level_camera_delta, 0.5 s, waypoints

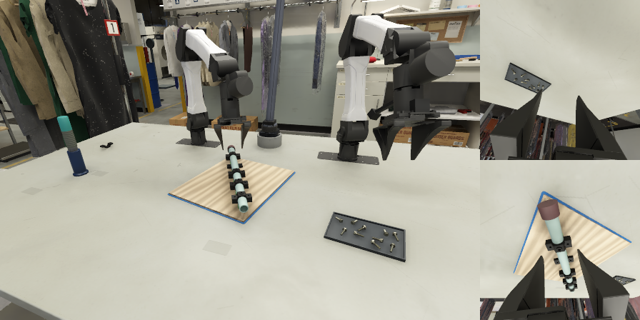R -39 306 804, 3 94 -33, 99 1 11, 60. L 365 255 563, -3 91 -42, 100 0 -6, 61. Camera 381, -2 41 91, 100 4 0

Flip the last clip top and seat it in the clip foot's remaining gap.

R433478469493528502500 L499500499502499500501
